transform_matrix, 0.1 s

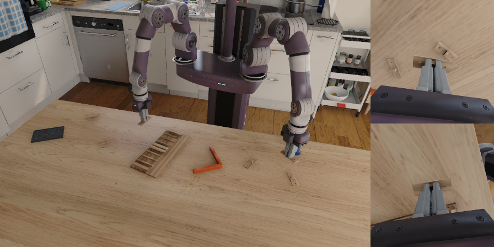R 380 -237 72, -6 0 -100, -99 9 6, 7. L 335 461 109, 0 1 -100, 51 86 1, 7. Base. Camera 1292 526 876, -70 -41 -58, -50 87 0
right matrix: -0.093 -0.994 -0.062 0.380 -0.996 0.093 0.002 -0.237 0.004 0.061 -0.998 0.072; gripper: 0.007
left matrix: -0.859 0.512 0.000 0.335 0.512 0.859 0.009 0.461 0.005 0.008 -1.000 0.109; gripper: 0.007
base: 0.000 0.000 0.000

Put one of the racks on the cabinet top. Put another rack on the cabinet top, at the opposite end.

right matrix: 0.320 -0.945 -0.069 0.378 -0.947 -0.321 0.001 -0.203 -0.023 0.065 -0.998 0.075; gripper: 0.000
left matrix: -0.858 0.513 0.000 0.345 0.513 0.858 -0.001 0.407 -0.001 -0.001 -1.000 0.108; gripper: 0.000
base: 0.000 0.000 -0.001
